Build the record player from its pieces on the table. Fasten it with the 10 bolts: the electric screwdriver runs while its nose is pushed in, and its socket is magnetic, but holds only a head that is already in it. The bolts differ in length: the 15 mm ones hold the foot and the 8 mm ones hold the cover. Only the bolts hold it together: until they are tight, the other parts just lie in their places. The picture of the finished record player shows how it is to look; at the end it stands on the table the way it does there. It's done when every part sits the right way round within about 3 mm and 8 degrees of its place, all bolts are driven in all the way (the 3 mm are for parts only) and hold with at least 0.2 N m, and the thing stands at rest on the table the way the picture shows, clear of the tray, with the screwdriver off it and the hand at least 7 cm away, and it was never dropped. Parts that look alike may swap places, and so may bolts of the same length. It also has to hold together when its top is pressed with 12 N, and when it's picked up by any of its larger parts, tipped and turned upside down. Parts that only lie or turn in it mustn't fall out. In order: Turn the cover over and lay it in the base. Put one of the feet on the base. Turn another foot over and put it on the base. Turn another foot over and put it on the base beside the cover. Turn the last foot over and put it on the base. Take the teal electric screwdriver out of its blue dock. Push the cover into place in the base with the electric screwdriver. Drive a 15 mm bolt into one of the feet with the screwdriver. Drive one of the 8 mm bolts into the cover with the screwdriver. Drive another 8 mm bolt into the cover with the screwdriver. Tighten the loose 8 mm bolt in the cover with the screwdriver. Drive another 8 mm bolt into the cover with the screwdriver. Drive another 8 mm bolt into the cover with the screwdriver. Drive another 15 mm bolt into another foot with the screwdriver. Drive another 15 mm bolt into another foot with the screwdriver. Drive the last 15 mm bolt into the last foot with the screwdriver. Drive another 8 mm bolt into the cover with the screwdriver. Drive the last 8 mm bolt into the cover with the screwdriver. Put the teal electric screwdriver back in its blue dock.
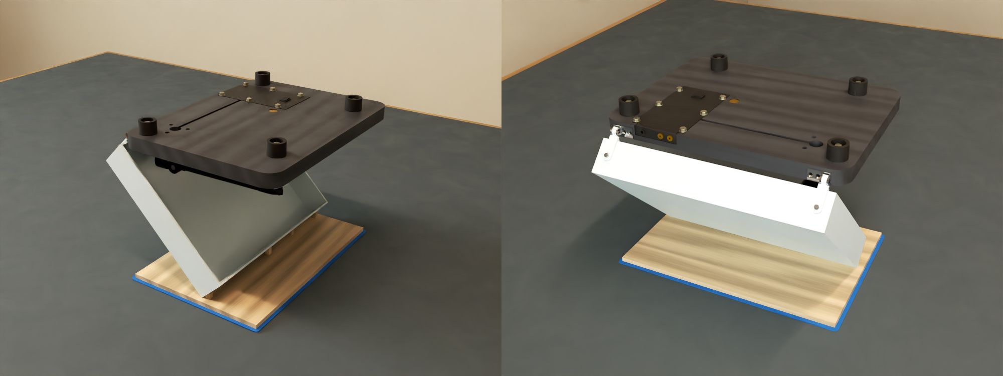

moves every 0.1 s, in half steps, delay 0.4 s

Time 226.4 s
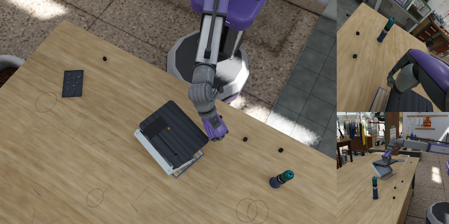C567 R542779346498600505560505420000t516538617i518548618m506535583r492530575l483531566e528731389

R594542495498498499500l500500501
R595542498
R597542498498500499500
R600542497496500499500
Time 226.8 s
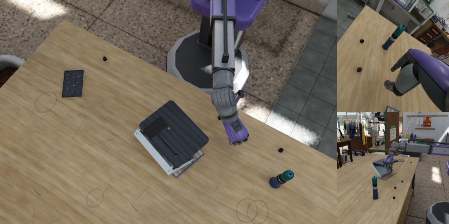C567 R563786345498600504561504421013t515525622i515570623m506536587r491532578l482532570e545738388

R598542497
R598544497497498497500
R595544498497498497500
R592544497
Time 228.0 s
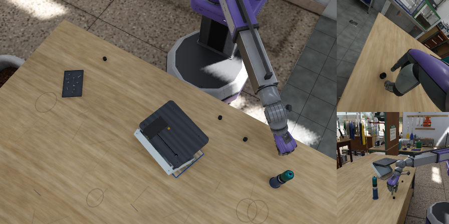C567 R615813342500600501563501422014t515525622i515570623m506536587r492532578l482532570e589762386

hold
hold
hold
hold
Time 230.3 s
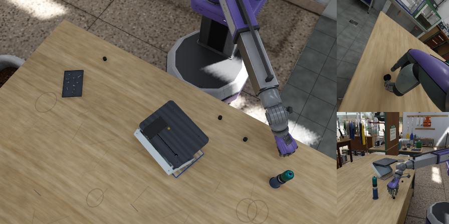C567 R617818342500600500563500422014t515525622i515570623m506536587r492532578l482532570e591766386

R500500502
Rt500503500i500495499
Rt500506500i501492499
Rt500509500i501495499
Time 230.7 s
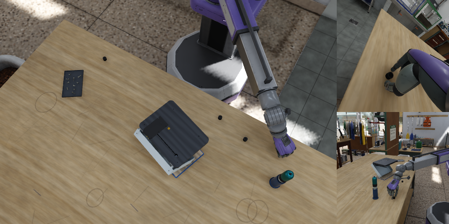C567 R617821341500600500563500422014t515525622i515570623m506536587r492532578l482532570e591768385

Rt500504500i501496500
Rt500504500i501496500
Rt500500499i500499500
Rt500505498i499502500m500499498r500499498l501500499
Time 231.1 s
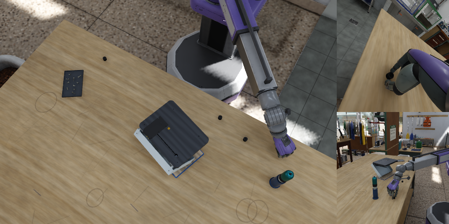C567 R617821341500600500563500422007t515529622i516564622m506536587r492532578l482532570e591769385

Rm500498496r500499496l501499497
Rt500507499i500497499m500498496r500499496l501499496
Rt500505500m500498496r500499496
Rm500499496r500499496l501500497
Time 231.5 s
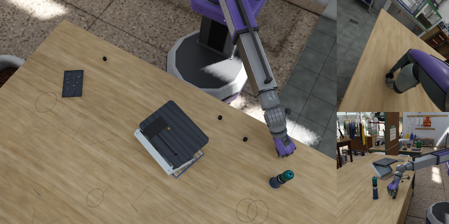C567 R617821341500600500563500422003t515532622i516563622m506536587r492532578l482532570e591769385

Rr500499496
Rm500500497l501500498
hold
Rr500500498
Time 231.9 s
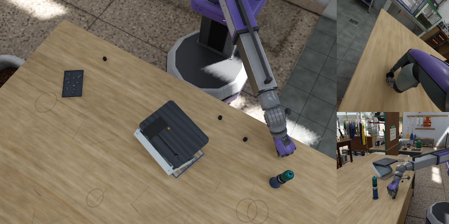C567 R617821341500600500563500422000t515535622i515564622m506534582r492530574l483531566e591769385

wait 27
R498496500
R498494500
R492486502
R485478504
R470466506
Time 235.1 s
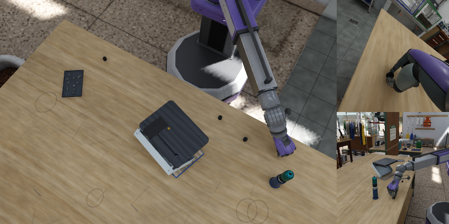C567 R617821341500600500563500422000t515535622i515564622m506534578r492530571l483531563e591769385

R455456503501502498500
R435450504504502499500
R420446504
R410444504502500501500
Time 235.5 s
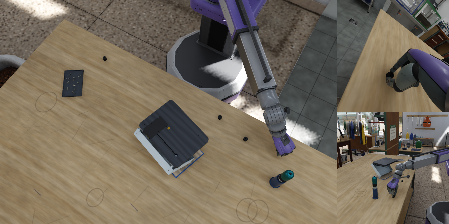C567 R615819342500600500563500422000t515535622i515564622m506534578r492530571l483531563e589767386

R404444504
R402444505502502501500
R403446506
R403444508
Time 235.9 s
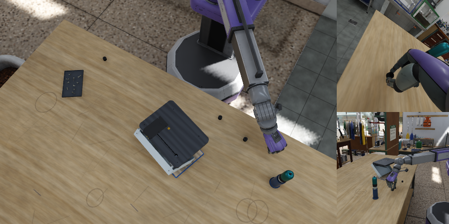C567 R602809342501600502562501422000t515535622i515564622m506534578r492530571l483531563e579759386

R403446508
R401442509500500502500t500504499
R400442505
R402440505
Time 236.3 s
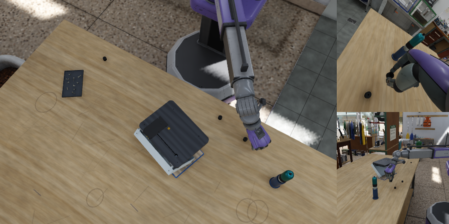C567 R583798343500600503561502421000t515535622i515564622m506534578r492530571l483531563e563749387

R402440505500498500500
R404444506
R398454506
R398464504500500502500
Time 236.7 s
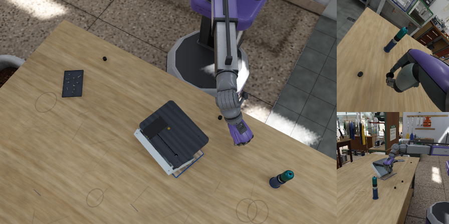C567 R563787344500600503561503421000t515535622i516564622m506534578r492530571l483531563e547740388

R400474503
R412484502501498504500
R426494502
R447504501
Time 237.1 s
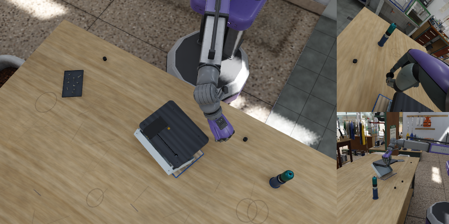C567 R543777345500600503562502422000t515535622i516564622m506534578r492530571l483531563e530731388

R466512503
R482512503
R492510502
hold
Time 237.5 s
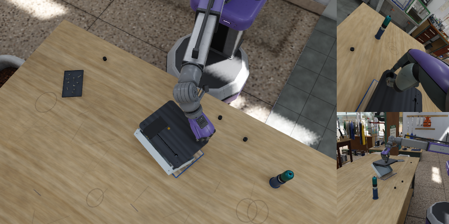C567 R526775345498600503563504422000t515535622i516564622m506534578r492530571l483531563e515728387

hold
hold
hold
R499498502
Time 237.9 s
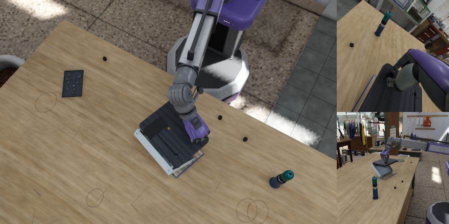C567 R523778345498600503563504422000t515535622i516564622m506534578r492530571l483531563e511730387

hold
hold
hold
hold
Rt500505498
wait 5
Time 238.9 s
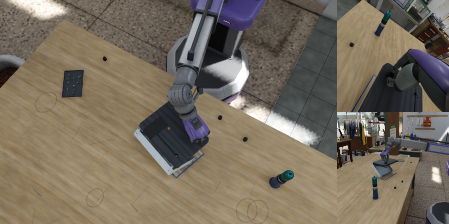C567 R523778345498600503563504422000t514535622i515564622m506534578r492530571l483531563e511730387

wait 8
Rt501504499
hold
hold
hold
hold
hold
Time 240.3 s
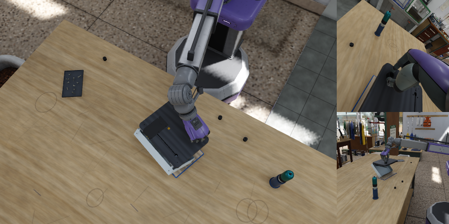C567 R523778345498600503563504422000t514535622i515564622m506534578r492530571l483531563e511730387

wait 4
R500498502
R500500502
R500502502
R500502502
R500502502
hold
hold
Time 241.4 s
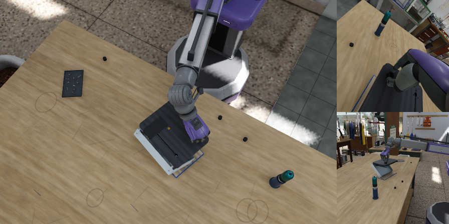C567 R523778345498600503563504422000t515535622i515564622m506534578r492530571l483531563e511731387

Rt500502499i500498500
Rt500501500i500499500r500500499
Rt500499500i500501500r500500499
Rr499500500
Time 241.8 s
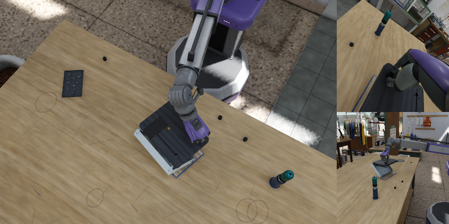C567 R523779345498600503563504422000t515535622i515564622m506534578r492530571l483531563e511731387

Rt500499500i500501500r499500500
Rt500499500i500502500r500500499
Rt500497500i500503500r501500500
Rt500496500i500504500m500500501l500500501
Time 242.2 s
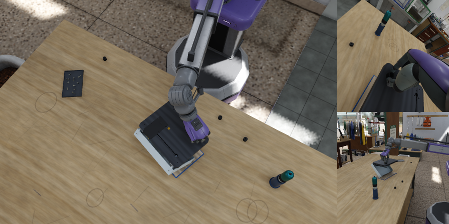C567 R523779345498600503563504422001t514534622i515565622m506534578r492530571l483531563e511731387

Rt501493500i500504500m500501505r500501503l500500502
Rt501494500i500503501m500502506r499501505l499501505
Rm500502506r499501505l499501505
Rt500498500r499501504l499501504
Ri500499500m500501502l500501503
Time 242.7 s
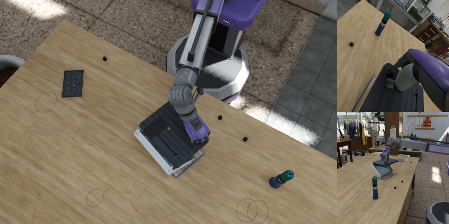C567 R523779345498600503563504422005t514531622i515568622m506534578r492530571l483531564e511731387

hold
Rm500500501
hold
hold
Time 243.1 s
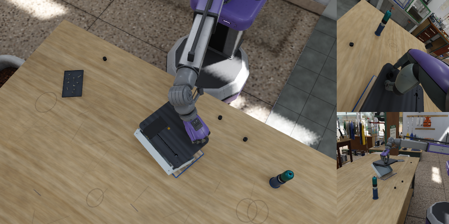C567 R523779345498600503563504422014t515525622i515572623m506536586r491531577l482532569e511731387

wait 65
R499494504
R499490504
R503486503499502502500
R510482506499502504500
R521482511496504507500
R536486513493506512500
R554496517490508519500
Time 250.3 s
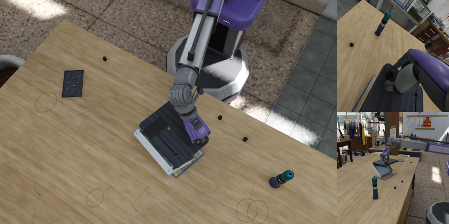C567 R523778345498600503563504422014t515525622i515571623m506536587r491531578l482532570e511731387

R565506520488510524500
R574522522484512527500
R578534523483514529500
R577546519483514531500
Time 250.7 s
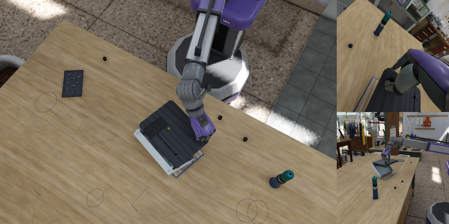C567 R528776346491600500560505420014t515525622i515571623m506536587r491531578l482532570e517728390

R577554517482514534500
R576560514481512532500
R580564513481512532500
R582566512481510532500
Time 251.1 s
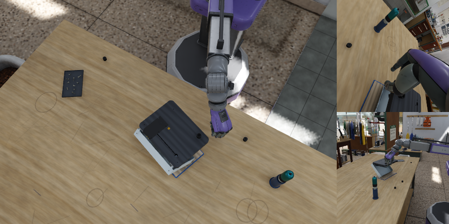C567 R542781350472596492551508414014t515525622i515571623m506536587r491531578l482532570e539732400

R582568514481510532500
R582568514481510530500
R578566513480508528500
R567564512482506525500
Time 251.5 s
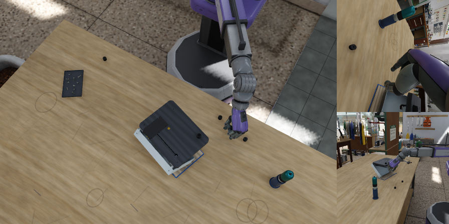C567 R557793352450585484541507409014t515525622i515571623m506536587r491531578l482532570e563746408

R557564512485504522500
R540554510490504517500
R524542506494502510500
R513530503497500505500
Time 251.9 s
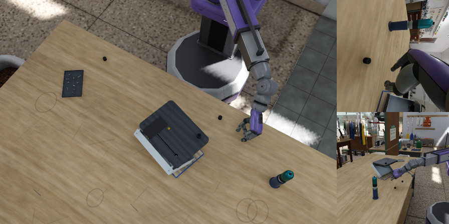C567 R573806354433571478534503406014t515525622i515571623m506536587r491531578l482532570e585763414

R504516501
R500508500
R498502500
hold
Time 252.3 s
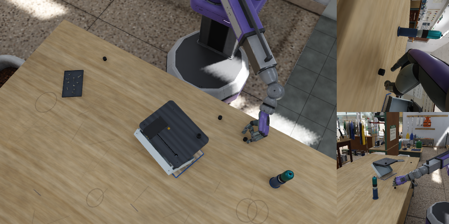C567 R580816355426562475532500405014t515525622i515571623m506536587r491531578l482532570e597777417

hold
hold
hold
hold
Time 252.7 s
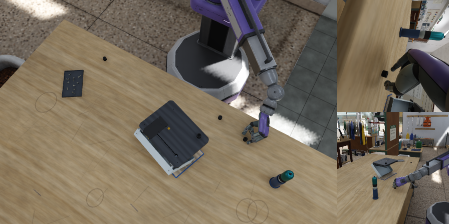C567 R580818355425562475532500405014t515525622i515571623m506536587r491531578l482532570e598780417

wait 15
R499500502
R498504500
R498510500
R498514500
R499514502
R499510502
hold
hold
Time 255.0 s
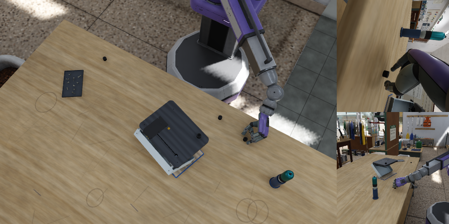C567 R580820355425562475532500405014t515525622i515571623m506536587r491531578l482532570e598781417

Rt500502500i500495500
Rt500505500i500492499
Rt500508500
Rt500505500i500496499
